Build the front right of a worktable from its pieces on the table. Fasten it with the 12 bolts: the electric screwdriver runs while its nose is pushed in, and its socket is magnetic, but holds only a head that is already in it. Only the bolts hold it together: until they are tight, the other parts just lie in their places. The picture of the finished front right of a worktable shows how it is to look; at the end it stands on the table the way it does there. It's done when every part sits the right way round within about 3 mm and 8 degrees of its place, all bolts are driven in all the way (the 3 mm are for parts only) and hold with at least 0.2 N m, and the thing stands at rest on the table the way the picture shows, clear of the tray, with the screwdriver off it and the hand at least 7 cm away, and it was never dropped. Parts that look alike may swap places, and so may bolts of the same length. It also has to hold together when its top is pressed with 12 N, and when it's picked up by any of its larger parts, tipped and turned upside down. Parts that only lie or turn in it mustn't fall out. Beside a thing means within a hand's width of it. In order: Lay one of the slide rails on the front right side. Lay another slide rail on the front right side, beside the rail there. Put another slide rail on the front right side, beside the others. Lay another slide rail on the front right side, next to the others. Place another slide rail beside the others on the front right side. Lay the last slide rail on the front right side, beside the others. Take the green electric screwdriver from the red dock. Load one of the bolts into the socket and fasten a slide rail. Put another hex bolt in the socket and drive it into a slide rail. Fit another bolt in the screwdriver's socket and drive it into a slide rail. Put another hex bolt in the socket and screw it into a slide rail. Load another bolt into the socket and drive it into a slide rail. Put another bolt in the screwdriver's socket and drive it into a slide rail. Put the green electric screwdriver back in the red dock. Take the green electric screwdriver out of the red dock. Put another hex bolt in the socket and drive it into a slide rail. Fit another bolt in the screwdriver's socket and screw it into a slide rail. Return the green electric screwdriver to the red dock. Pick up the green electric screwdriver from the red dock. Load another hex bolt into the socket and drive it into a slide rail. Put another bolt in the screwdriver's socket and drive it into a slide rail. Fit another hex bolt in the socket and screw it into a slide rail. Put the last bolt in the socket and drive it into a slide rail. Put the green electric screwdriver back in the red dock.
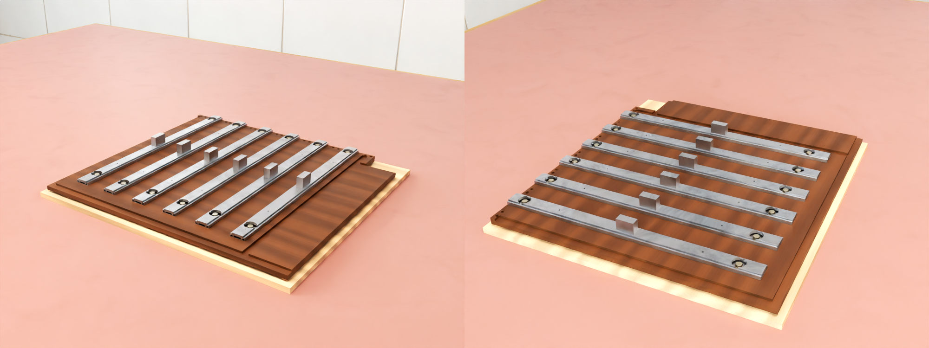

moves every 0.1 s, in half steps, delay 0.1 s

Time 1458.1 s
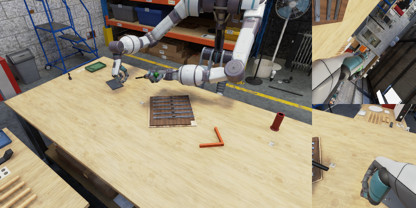C537 R439690573547588508437539433000t524549633i528565635m509554584e485653684 L487639525455414474538456581000t585383598i532439604m507444596e618649524

R529484483479512515500
R530484485479512515500
R530484487479514517500
R530484485481514516500
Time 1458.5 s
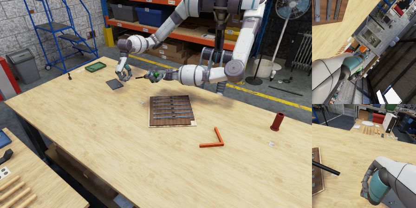C537 R445686568535593491427521435000t524549633i528565635m509554584e495659690 L487639525456414474538456581000t585383598i532439604m507444596e618649524

R529486483481512515500
R531486481481512515500
R533486480483510514500
R531486481488508511500
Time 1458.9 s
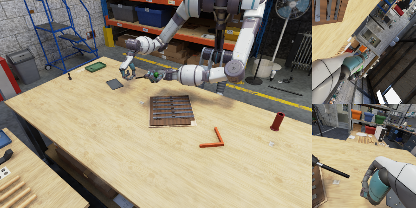C537 R450683564523594474420503440000t524549633i528565635m509554584e507666693 L487639525455414474538455581000t585383598i532439604m507444596e618649524

R524488480
R517492484
R508496490
hold
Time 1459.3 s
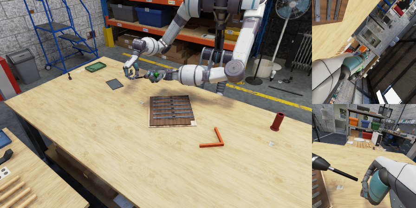C537 R455680560517593469418496443000t524549633i528565635m509554584e512670691 L487639525456414474538455581000t585383598i532439604m507444596e618649524

R500500500498500500500
R500500502
hold
hold
